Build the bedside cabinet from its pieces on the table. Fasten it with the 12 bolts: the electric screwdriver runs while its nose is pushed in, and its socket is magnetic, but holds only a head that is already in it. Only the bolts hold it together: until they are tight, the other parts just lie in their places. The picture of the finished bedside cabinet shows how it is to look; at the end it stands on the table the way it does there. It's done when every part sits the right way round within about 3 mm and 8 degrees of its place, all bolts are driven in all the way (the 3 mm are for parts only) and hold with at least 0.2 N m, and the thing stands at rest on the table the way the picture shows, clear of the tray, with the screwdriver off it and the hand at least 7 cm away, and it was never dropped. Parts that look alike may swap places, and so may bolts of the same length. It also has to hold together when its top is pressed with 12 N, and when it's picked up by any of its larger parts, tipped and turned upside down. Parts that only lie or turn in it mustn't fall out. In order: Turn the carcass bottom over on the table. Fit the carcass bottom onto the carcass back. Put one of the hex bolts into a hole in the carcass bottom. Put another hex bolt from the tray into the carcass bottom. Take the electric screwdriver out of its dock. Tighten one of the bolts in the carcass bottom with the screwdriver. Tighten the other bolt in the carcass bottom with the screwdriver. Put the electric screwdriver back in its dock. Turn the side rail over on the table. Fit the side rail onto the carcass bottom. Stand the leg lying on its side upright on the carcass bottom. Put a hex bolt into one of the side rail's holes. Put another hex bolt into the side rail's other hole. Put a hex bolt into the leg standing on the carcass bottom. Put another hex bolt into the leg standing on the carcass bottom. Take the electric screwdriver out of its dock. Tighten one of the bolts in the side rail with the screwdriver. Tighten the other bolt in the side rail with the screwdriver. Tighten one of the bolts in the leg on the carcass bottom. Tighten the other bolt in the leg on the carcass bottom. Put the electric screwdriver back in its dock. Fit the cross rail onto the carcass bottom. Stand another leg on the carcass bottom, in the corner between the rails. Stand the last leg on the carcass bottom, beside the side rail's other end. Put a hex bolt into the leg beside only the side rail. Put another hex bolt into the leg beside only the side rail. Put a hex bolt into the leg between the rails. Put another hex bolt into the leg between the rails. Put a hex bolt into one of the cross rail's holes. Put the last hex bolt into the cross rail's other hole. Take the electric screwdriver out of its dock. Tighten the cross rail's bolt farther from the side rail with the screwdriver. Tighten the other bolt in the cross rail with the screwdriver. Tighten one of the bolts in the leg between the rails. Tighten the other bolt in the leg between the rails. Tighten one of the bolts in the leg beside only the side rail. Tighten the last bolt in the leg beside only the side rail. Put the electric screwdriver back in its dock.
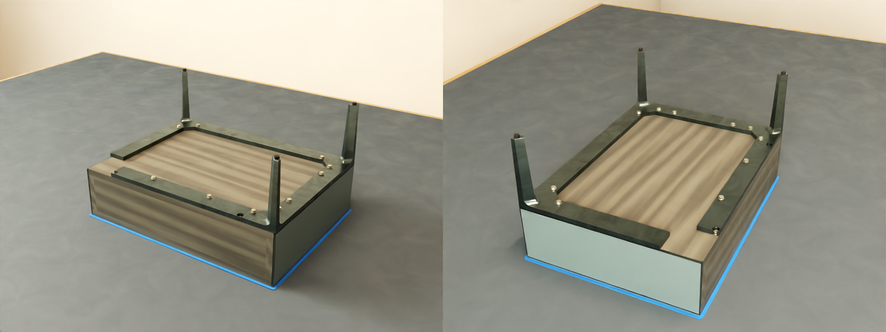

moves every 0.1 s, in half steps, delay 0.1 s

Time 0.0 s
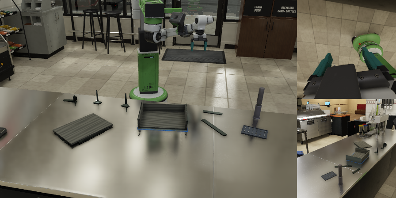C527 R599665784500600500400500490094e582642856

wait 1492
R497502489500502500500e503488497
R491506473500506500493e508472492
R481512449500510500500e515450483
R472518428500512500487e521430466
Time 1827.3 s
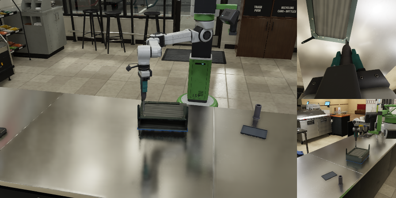C527 R492676626499600499525500403032e514625709

hold
hold
hold
R500498500
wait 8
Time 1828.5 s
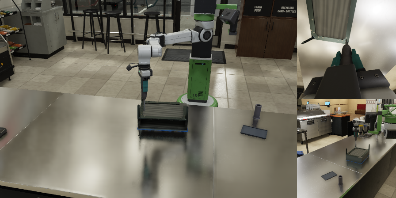C527 R493676625499600499525500403032e514624709

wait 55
R500498500
R500508500
R502520501
R502524501
R500522500
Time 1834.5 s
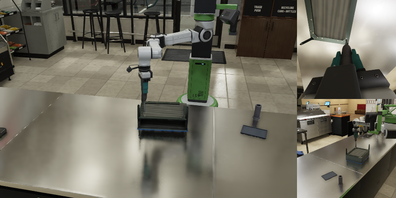C527 R493679625499600499525500403032e514626709

R500516500
R502510499e500500500
R502504501
hold
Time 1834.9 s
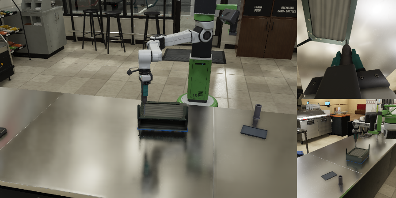C527 R493683625499600499525500403032e515628709

hold
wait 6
R502498501
R502500501
R502502501
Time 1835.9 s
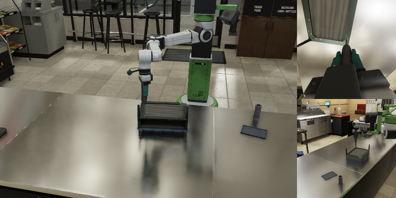C527 R493683625499600499525500403032e514628709

R502504501
R501504502
R499504502
R500502500
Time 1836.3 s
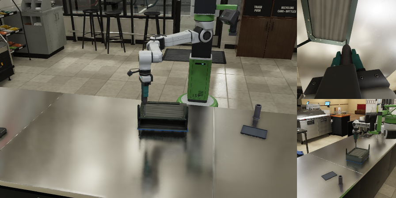C527 R493684625499600499525500403032e514629709

R500502500
R499504502
R499504502
R499506502
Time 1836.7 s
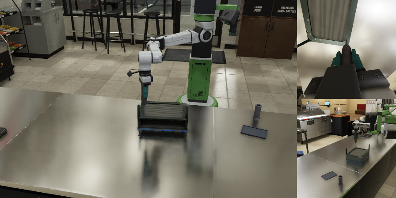C527 R493685625499600499525499403032e514629709

R500508500
R500510500
R502510501
R502510501
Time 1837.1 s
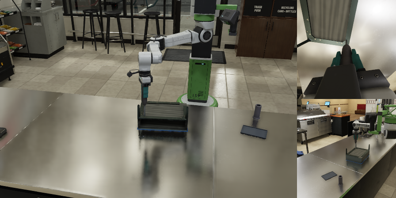C527 R493686625499600499525499403032e514629709

hold
R500508500
hold
hold
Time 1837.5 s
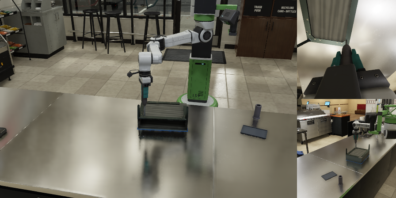C527 R493686625499600499525499403032e514630709

R500508500
hold
R500508500
hold
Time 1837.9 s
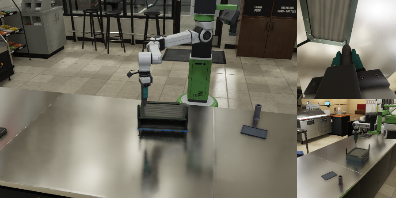C527 R493686625499600499525499403032e515630709

R500510500
hold
R502508501
hold
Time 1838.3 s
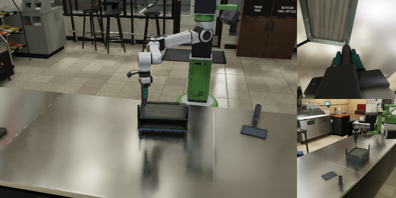C527 R493686625500600499525500403032e515630709

R501510502
hold
hold
hold
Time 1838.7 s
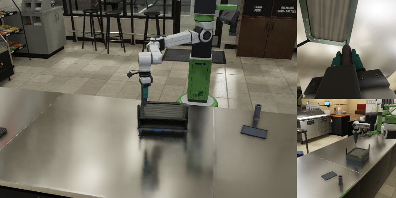C527 R493687625499600499526499403032e514630709

R500508500
hold
hold
hold
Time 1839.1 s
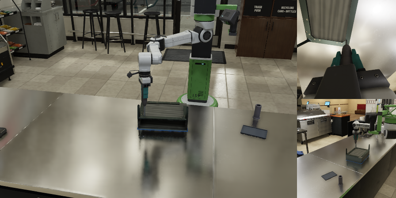C527 R493687625499600499525499403032e514630709

R500510500
hold
R502510499
hold
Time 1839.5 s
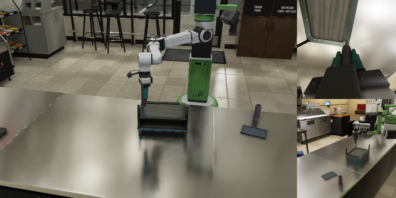C527 R493687625499600499525500403032e515630709

R502510501
hold
hold
hold
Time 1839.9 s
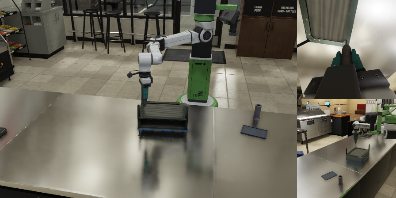C527 R493687625499600499525500403032e515630709

R499508502500500500500
hold
R501510502
hold
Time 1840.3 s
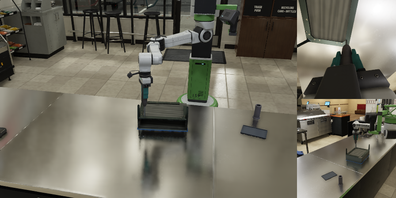C527 R493687625499600499526500403032e515630709

hold
hold
hold
hold
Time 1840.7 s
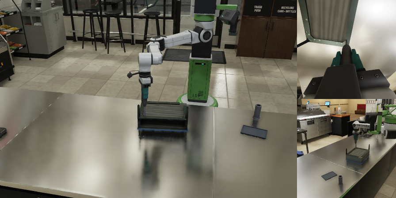C527 R493687625499600499525499403032e514631709

R499510502
hold
R500510500
hold
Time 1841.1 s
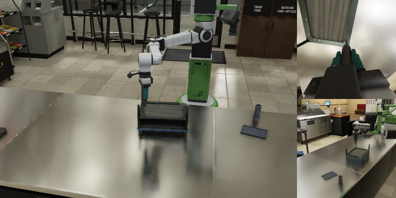C527 R493688625499600499526499403032e514631709

hold
hold
hold
hold
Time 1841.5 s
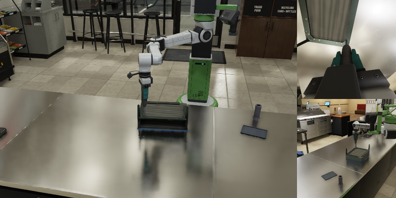C527 R493688625499600499526499404032e515631709

hold
hold
hold
hold
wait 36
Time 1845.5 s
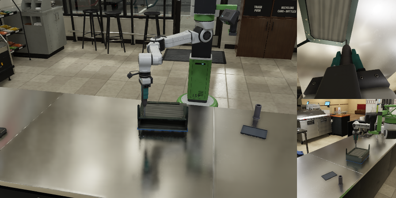C527 R493688625499600499526499403032e515631709

hold
hold
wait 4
R499498502
R499480502
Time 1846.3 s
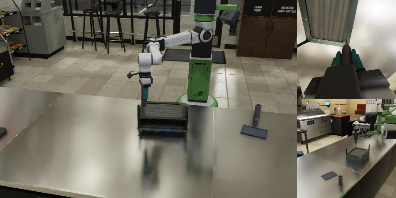C527 R493688625499600499526499403032e515631709

R514468504500496500500
R536460505500490500500e492478512
R564468509500484500500
R590484512502476501500
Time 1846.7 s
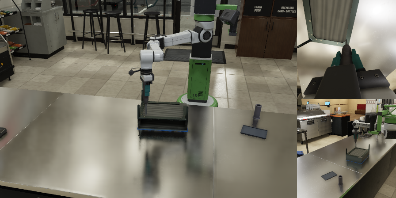C527 R497682626499600499529499404032e514628711

R605494516502472501500e493502519
R609500517501470498500
R609502517501470498500e496504507
R607498516501472498500
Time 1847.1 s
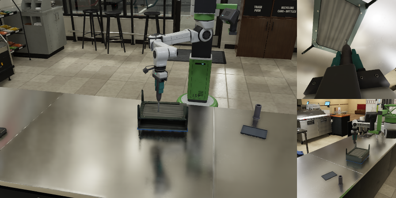C527 R518680629499600499547500412032e512628715

R607492516500472500500
R609492517500470500500e506498487
R611498519501470498500
R611496519501470498500
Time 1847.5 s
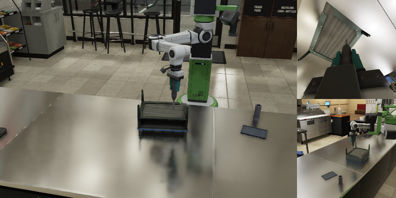C527 R541680633499600499565500424032e512629714

R613496520500470500500e515498467
R610496521500472500500
R608496521501472498500
R608496515501470498500e528498450
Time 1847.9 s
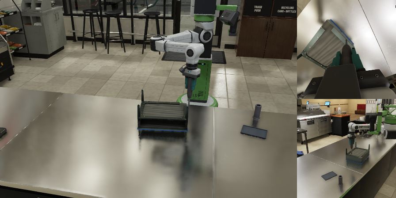C527 R565680637499600498580500440032e515629707

R607496512500470500500
R606496514500472500500
R607494516500472500500
R607492518500472500500e550492439
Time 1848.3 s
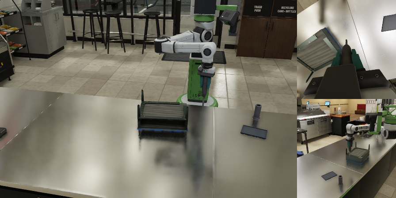C527 R589679641499600499591500459032e523629695

R607494518501472498500
R609498519501470498500
R609502517500470500500e572496434
R610496513500472500500
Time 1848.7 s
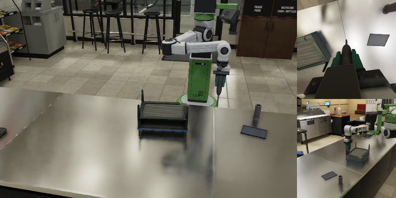C527 R612679645500600499598500480032e535629681

R609492511500472500500
R609492511500470500500
R606492514501470498500e588492451
R604494515501472498500
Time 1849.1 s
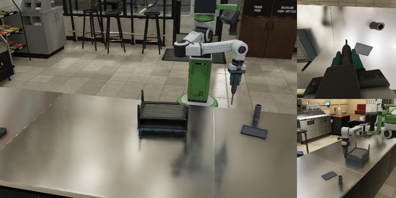C527 R636678647500600499600500502032e553627668

R607494518498472499500
R613494520498472499500e604492466
R608496521500472500500
R597494516500472500500
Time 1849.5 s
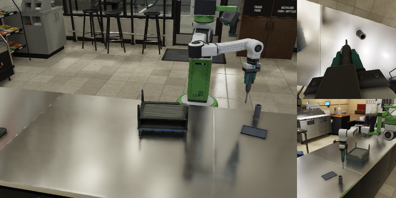C527 R660678651500600499597500524032e575626659

R580496511501476498500e575494489
R560500508501484498500
R536506505498490499500
R517510505
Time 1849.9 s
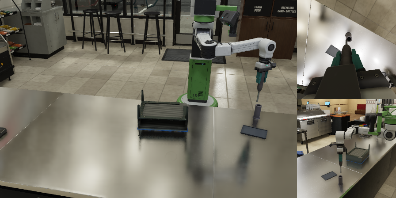C527 R678677654501600500592500540032e592625657

R504508501
hold
hold
R500498500
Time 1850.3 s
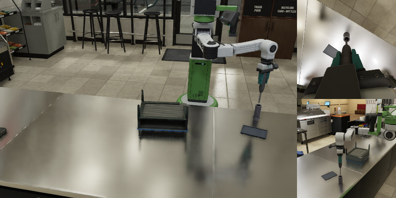C527 R680680654501600499591500542032e594626657

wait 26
R500504500
R500516500
R502532501
R502544501
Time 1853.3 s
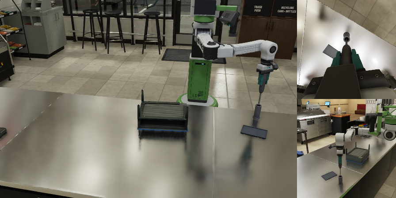C527 R680682654501600499591500542032e594628657

R502550501
R499554502
R499554502
R500550500e499526504
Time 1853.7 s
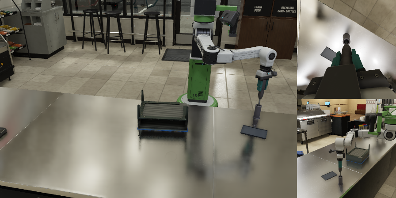C527 R681693654500600499591500542032e594635657

R500540500
R500528500
R499520498
R500516500
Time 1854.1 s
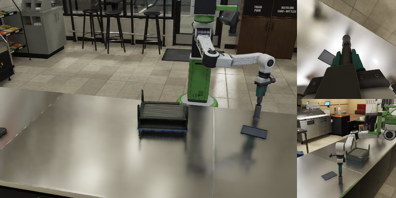C527 R681702654501600499591500542032e594640658

R500514500
R500512500
R500508500
R500502500500500500500
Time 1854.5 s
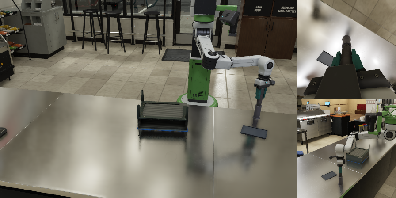C527 R681706654501600499591500542032e595642658

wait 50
R500504500500500500524
hold
hold
hold
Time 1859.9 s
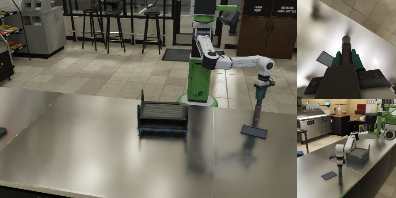C527 R681706654501600499591500542035e594642658

R500500500
hold
hold
R499488502
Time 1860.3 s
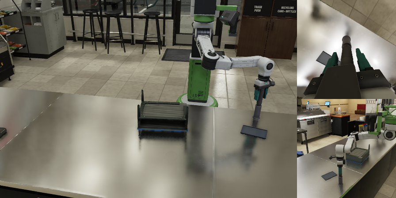C527 R681707654501600499591500542056e594643658

R499472502
R500454500e500468494
R501438498
R501430498
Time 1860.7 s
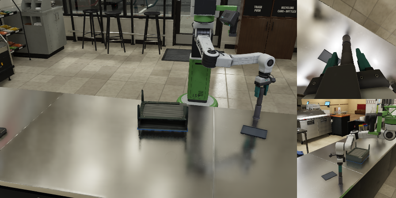C527 R681700654501600499591500542056e594639658

R501432498
R502444501
R499456502
R498468501
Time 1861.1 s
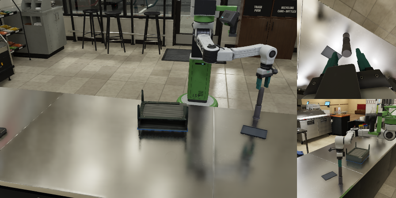C527 R681686654501600499591499542056e594632657

R498480501
R500490500
R500496500
hold
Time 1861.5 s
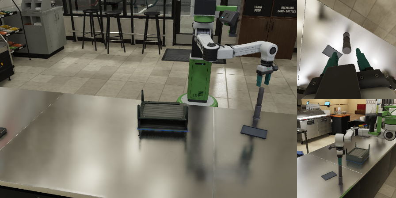C527 R680682654501600499591500542056e594629657

hold
hold
hold
hold
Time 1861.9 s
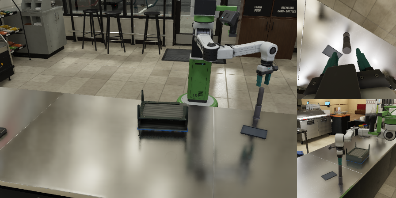C527 R680682654501600499591500542056e594629657

hold
hold
hold
hold
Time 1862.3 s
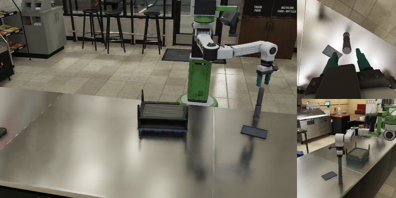C527 R680682654501600499591500542056e594629657

done
